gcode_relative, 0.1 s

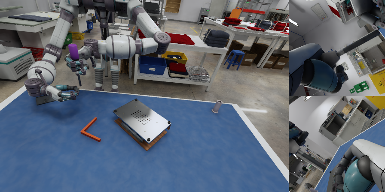R 701 56 982, -46 88 -6, 89 46 0, 0, tips 24 49 133, 28 65 135, 9 55 83. L 761 121 1151, 80 60 -3, -60 79 -8, 0, tips 48 -74 129, 29 -47 85, 8 -47 84. Base. Camera 1327 406 1461, -80 2 -60, -5 99 10

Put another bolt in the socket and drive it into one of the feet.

T1 G91 G1 X0.2 Y2.1 Z0.4 A0.3 B0.2 C-0.1 S0.0
